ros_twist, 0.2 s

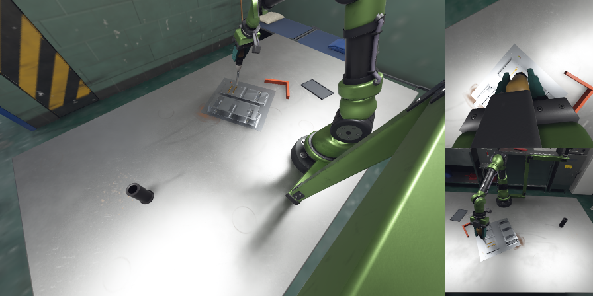R 523 -82 169, 40 -9 -91, -21 -98 0, 37. Camera 31 455 531, 39 -35 -85, -66 -75 0

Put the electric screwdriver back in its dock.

twist: {linear: {x: -0.001, y: 0.001, z: 0.007}, angular: {x: 0.00, y: 0.00, z: 0.00}}
gripper: {position: 0.027}
